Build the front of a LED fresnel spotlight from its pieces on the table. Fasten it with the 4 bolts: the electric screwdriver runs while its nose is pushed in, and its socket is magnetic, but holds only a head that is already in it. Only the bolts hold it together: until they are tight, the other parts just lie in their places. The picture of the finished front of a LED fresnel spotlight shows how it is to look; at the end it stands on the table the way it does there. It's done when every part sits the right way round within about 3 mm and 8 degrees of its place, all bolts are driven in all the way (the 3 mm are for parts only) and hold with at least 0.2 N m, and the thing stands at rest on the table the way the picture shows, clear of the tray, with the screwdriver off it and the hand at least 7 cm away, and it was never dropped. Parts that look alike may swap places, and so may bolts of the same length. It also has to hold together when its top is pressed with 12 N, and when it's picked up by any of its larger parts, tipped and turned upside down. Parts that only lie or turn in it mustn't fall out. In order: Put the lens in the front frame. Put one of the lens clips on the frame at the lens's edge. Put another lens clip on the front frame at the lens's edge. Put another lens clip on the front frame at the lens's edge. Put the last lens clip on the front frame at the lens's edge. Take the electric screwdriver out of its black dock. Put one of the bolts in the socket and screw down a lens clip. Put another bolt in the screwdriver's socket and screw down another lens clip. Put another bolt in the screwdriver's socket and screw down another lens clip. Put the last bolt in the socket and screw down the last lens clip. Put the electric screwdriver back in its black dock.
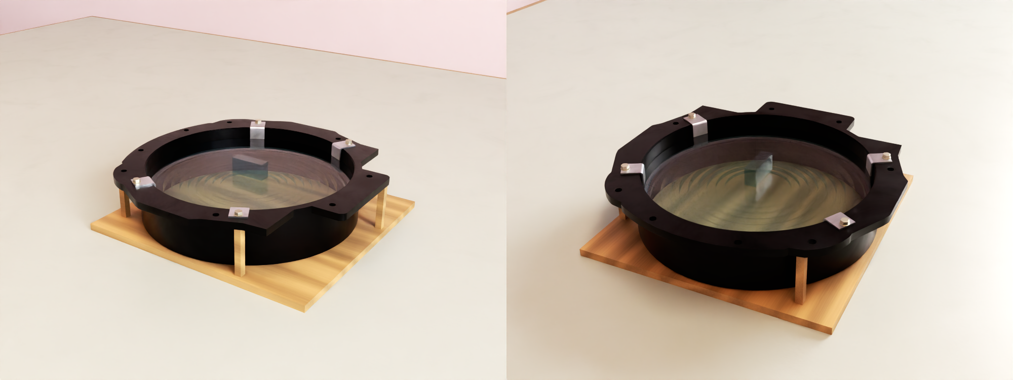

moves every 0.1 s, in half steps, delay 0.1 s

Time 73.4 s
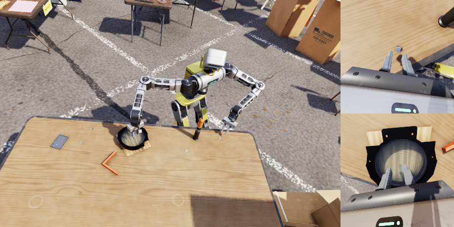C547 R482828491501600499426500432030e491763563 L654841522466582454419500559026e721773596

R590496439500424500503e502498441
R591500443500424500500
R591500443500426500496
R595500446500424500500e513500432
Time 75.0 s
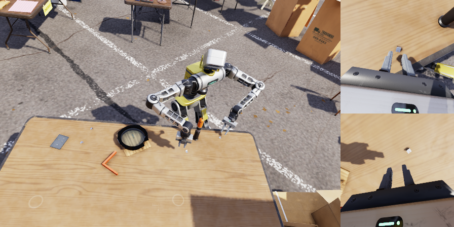C547 R568829476500600500599500487027e506760514 L654841522466582454419500559026e721773596

R554542513500460500500
R529538506500478498500
R510528501
R500516500
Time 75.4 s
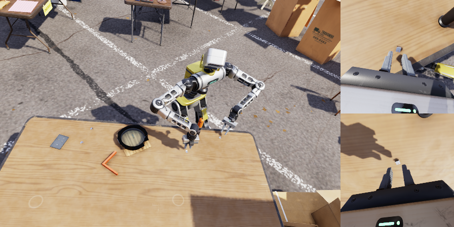C547 R578836478500600500599500514027e514761505 L654841522466582454419500559026e721773596

R498506500500500500500
hold
hold
hold
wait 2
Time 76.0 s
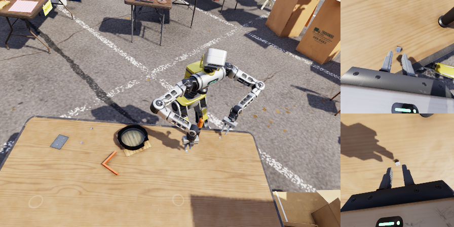C547 R578838478500600500599500514027e514761505 L654841522466582454419500559026e721773596

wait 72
L498502498
L495506493500502500500
L488512488500504500500
L484520484500504500500
L483524482500504500500
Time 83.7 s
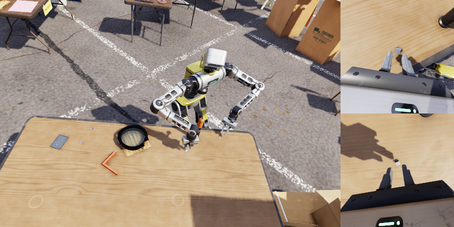C547 R578838478500600500599500514027e514761505 L653842520465582454420500560026e720774594

L486522486
L490516489500502500500
L493514491
L495512495
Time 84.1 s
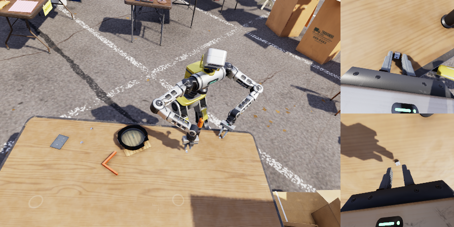C547 R578838478500600500599500514027e514761505 L650846517464582455422500562026e717776591

L498506498
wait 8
L498504498
L496504499
L496506499500500500474
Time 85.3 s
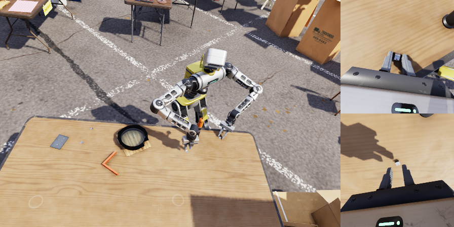C547 R578838478500600500599500514027e514761505 L649847516464582455422500562026e716777590

hold
hold
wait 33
R500502500
R500508500500494500500
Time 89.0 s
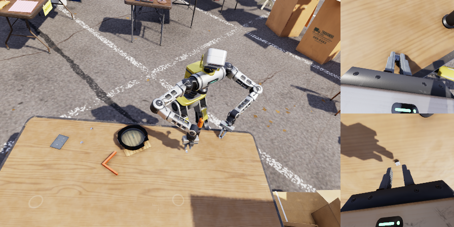C547 R578838478500600500599500514027e514761505 L649847516464582455422500562013e716777590

R498516502500488500500
R499526504500482500500
R499532506500480500500
R499532506500484500500
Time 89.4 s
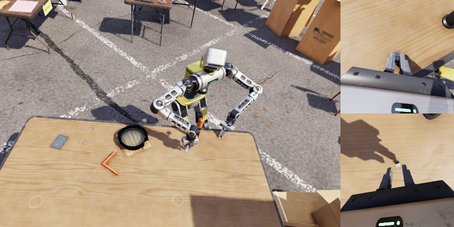C547 R578840478500600500598500519027e515761505 L649847516464582455422500562013e716777590

R498528502500490502500
R500522500
R500514500
R500508500
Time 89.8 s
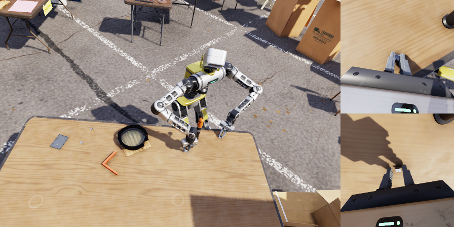C547 R577847479500600500595501530027e516763504 L649847516464582455422500562013e716777590

hold
hold
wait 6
R500502500500500500473
hold
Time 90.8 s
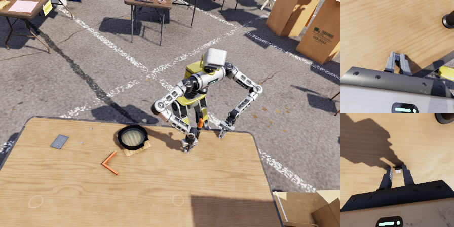C547 R577847479500600500596500529027e516763503 L649847516464582455422500562013e716777590

hold
R500500498
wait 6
L498504498
R500492500 L498498498
R500478500 L498486498
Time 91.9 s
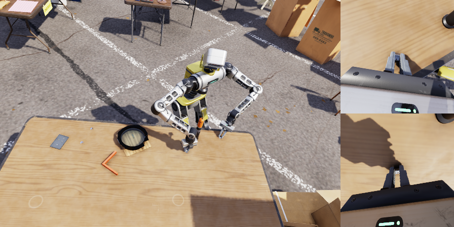C547 R577848479500600500596501529013e516763503 L649847516464582455422500562013e716777590

R500452500 L498462498
R500426500 L500436498
R500404500 L500420498
R500394500 L500412500e510444501
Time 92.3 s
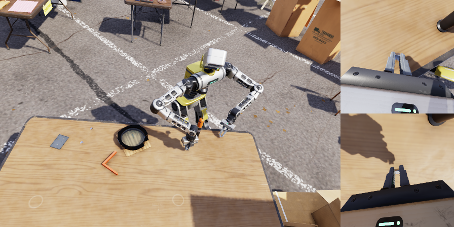C547 R577838479500600499596500529013e514761506 L649840516464582455422500562013e717774590

R500390500502500500500 L500418502
R500388500 L500432502
R500388500 L500454500
R500388500 L500470500
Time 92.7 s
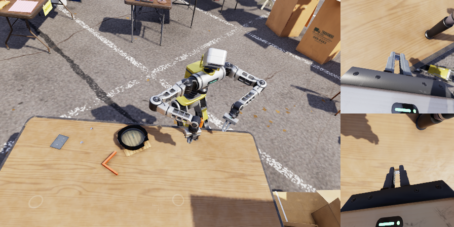C547 R577815479500600500596500529013e511758508 L649823516464582455421500562013e719764591

R500388498 L500486500
R500390498
R502402500
R502420500 L500500500
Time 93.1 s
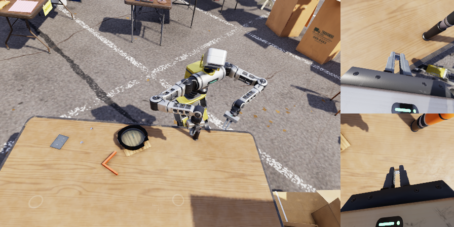C547 R577791479500600500596500530013e513755506 L649819516464582455422500562013e719761591

R502444500
R502464500
R502482500
hold
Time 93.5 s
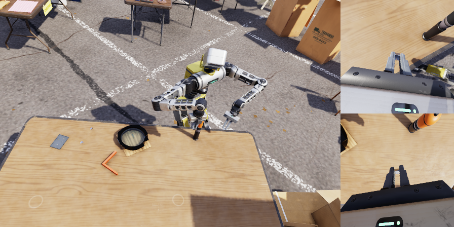C547 R577778479500600500596500529013e517753503 L649819516464582455422500562013e719761591

R500500500
hold
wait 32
R502500500 B497500504
R510500499500498500500 L507500503500498500500 B491500512
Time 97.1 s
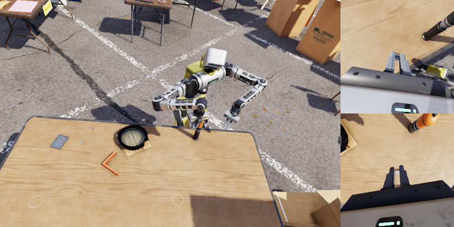C547 R578777479500600500596500529013e517753503 L649819516464582455422500562013e719761591

R522498497500496500500 L516498510500496500500 B482500523
R534498498498492500500e522488483 L524498517500492500500 B473499535
R540498498498490500500 L528498519500490500500 B465498545
R542500499500490500500 L528500522500490500500 B459498554
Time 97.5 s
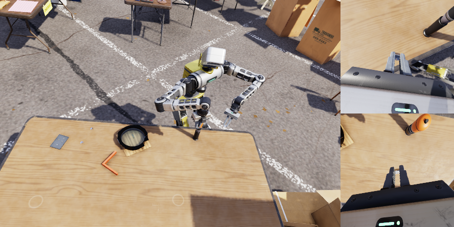C547 R585777482500600500592500538013e523752501 L653819526468582452416500554013e717761606

R540500502500492500500 L525502523500490500500 B453498562
R538500506500492498500 L522500522500492500500 B448497569
R534498508500492498500 L517500521500494500500 B443496574
R526500505500494500500 L512500517500494498500 B440496578
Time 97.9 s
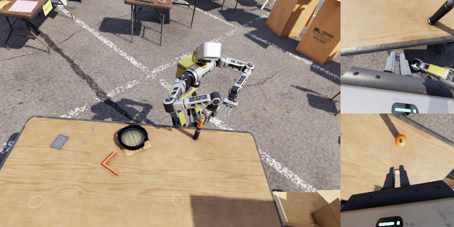C547 R603777497500600500580500559013e536750500 L658819556481582445405499532013e703761648

R519500505498496500500 L510500514 B439495580
R513500505498496500500e508492502 L506500510500496500500 B439495581
L503500505e500498506 B440495580
L500500500 B442496577
